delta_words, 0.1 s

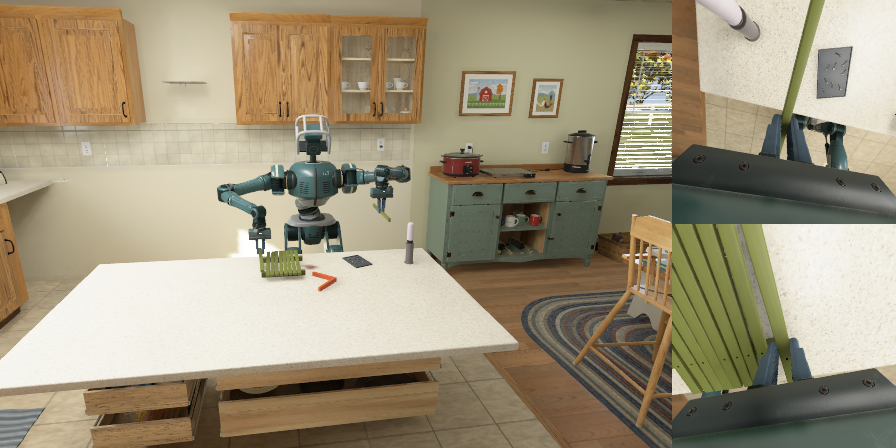R -382 744 1997, 0 100 0, -98 0 -20, 17. L 237 557 2117, 0 100 0, -99 0 -17, 10. Base. Camera 1568, 0 29 96, 100 0 0

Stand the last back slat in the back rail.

R down 2 tipaway 0 close 17 L right 0 close 10 B500500500
